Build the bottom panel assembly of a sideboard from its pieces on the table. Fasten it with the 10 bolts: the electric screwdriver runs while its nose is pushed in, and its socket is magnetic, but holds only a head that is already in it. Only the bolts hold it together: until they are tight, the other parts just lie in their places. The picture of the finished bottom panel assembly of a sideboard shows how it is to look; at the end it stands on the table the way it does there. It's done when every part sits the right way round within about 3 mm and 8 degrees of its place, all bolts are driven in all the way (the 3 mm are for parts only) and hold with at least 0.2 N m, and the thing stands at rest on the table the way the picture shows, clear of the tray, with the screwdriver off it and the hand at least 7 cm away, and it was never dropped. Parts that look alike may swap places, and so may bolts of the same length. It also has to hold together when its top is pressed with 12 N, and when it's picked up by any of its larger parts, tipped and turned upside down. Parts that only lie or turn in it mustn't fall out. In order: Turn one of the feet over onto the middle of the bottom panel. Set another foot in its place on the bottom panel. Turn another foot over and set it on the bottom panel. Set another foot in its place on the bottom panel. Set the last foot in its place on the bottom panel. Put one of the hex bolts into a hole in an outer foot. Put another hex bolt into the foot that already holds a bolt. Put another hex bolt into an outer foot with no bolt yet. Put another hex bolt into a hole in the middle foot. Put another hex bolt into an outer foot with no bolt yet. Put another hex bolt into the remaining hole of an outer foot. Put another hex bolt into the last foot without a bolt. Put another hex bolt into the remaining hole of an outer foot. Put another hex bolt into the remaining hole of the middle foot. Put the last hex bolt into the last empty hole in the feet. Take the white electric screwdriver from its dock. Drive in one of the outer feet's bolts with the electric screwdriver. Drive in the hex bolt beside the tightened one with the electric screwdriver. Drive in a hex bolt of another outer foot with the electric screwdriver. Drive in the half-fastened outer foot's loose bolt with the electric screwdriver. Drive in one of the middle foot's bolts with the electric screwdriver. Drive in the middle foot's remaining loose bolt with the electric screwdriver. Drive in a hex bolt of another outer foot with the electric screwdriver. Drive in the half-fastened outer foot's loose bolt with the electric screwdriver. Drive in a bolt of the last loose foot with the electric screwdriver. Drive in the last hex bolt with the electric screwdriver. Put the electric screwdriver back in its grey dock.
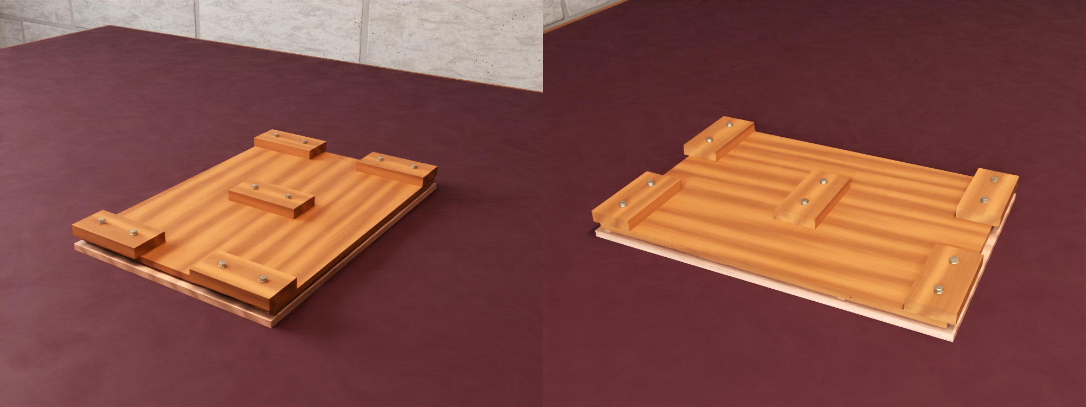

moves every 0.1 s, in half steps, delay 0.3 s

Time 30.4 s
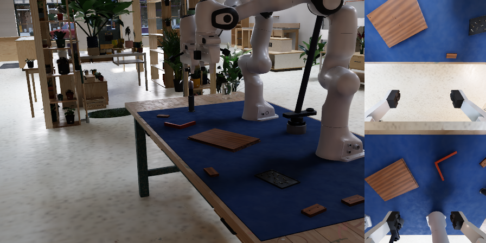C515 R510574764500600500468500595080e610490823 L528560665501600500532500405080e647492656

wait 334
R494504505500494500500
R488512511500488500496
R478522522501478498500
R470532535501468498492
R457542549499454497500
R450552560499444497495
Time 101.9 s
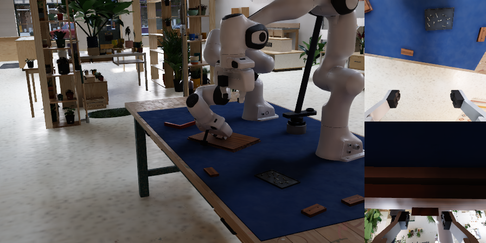C515 R547650714548576544431501572050e562530771 L547576590501600500548500412080e649493645

R503496503490500512500
R506498506481500521500
R510500509469500532500
R511504512461500542500
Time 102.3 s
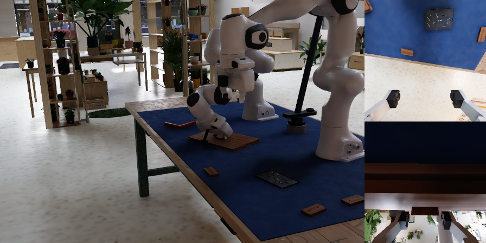C515 R547650714546578543431501572050e562529772 L547576590501600500548500412080e649493645

R511504512458500545500
R513504512458498545500
R512502510465498537500 L500500500
R510500507475500526500
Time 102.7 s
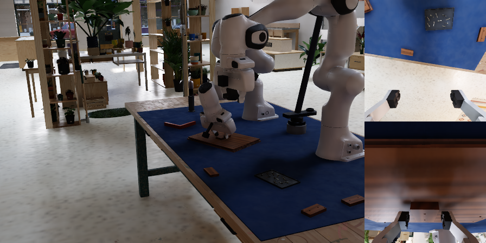C515 R549650716524594523431500572050e569517778 L547576590501600501548500412080e649493645

R503500503485500514500
R502502501494500506500
R500502500
hold
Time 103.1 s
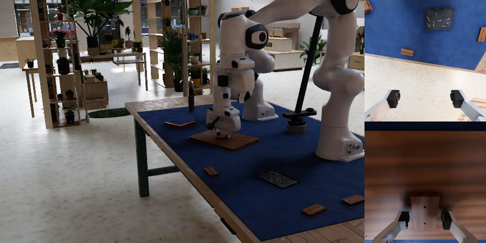C515 R551650717502600502431500572050e577510782 L547576590501600501548500412080e649493645

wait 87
R500496500 L497504501500496500500
R500490500 L495512503500492500494
R497482501 L491528508500482500500
R492472504 L487544515500472500488
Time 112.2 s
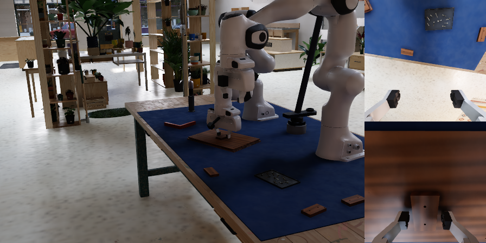C515 R551651717500600500430500572050e578509781 L547576590501600500548500412080e649493645

R481462508500504500500 L481564521500462500500
R466454514500506500500 L478578524499454502493
R450450524500508500500 L474588528499448502500
R437448532500510500500 L474592529499444502497
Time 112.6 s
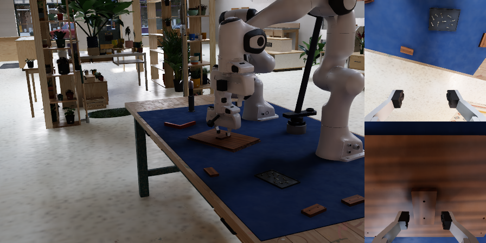C515 R550647718500600500430500572050e579507784 L545581591501600501559500419067e646493644

R427448540500512500500 L473594531500444500500
R423448543501514498500 L475594532500444500500
R422448547501514498500 L475594534499444502500
R423450551502514501500 L473596531499444502500
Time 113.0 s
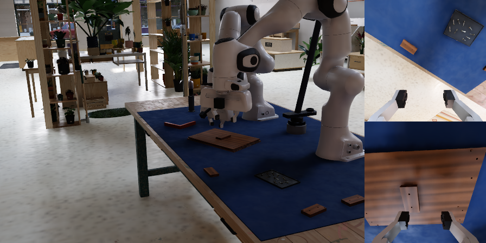C515 R540637722500600500434500576050e581502792 L540599597501600501585500447057e637496643

R425452556502514501500 L471594531500444500500
R427452557500512500500 L474590529500446500503
R429452559500514500500 L476580528499452502500
R432452562502514501500 L480566523499460502500
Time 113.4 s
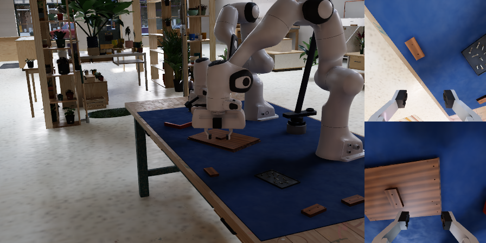C515 R524626732500600500442500582050e582499800 L535619604501600501599499486057e625502642

R435450565502512501500 L486548517499472502500
R436450570500512500500 L491532510499482502496
R440452571500514500500 L494516505500490500500
R443452574500514500500
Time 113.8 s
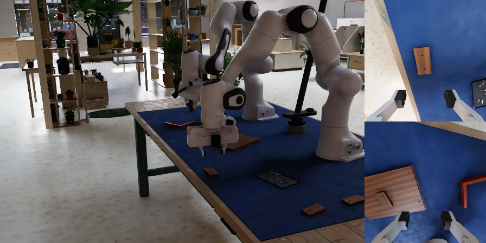C515 R509616745500600500450500587050e583496806 L530636609501600501597499523060e613511643

R445450575500514500500 L500500500
R448450578502514501500
R452450579502514501500
R454448580500514500500
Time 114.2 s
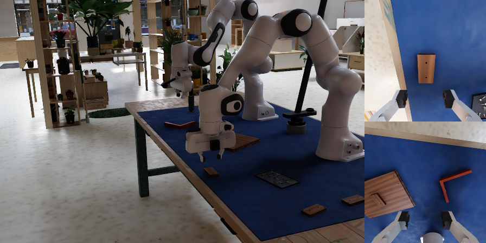C515 R496605760500600500459500591050e585495812 L528640611501600501595499532056e610513644

R456448580500514500500
R460448580501514498500
R464448579503514499500
R466446580502514501500
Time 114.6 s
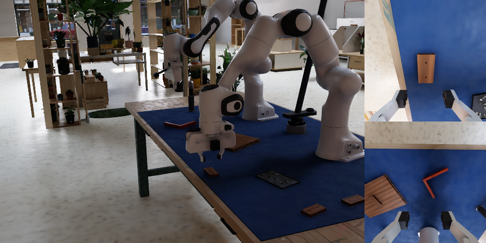C515 R486595776500600500468500595050e587493816 L529640611501600501595499531056e610513644

R471450571500512500500
R479458560500510500500
R485472541500508500500
R489482528500506500500
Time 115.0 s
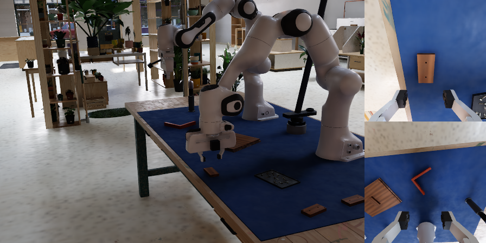C515 R478583793500600500478500598050e588493820 L529640611501600501595499531056e610513644

R495490515
hold
R500500500
hold
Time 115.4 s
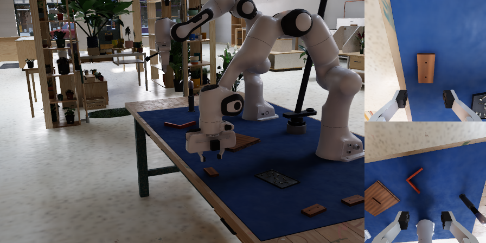C515 R474577803500600500484500599050e589493822 L529640611501600501595499531056e610513644

hold
hold
hold
hold
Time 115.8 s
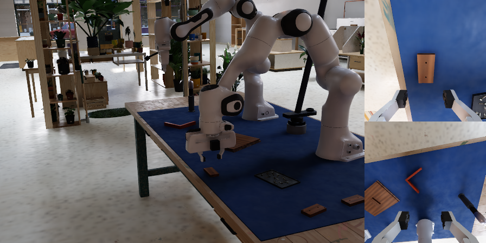C515 R474576804500600500484500599050e589493822 L529640611501600501595499531056e610513644

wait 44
L499506502
L499514504
L500524506
L500530506
L499536508499500502500
L499540508
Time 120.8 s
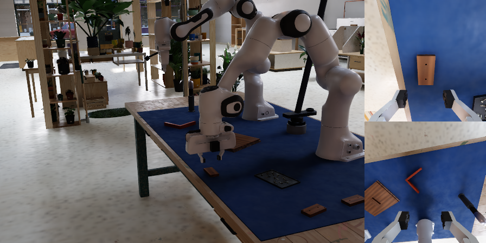C515 R474576804500600500484500599050e589493822 L528642611501600501595499531056e609514644

L500536506
L499530502
L499520502
L502516501
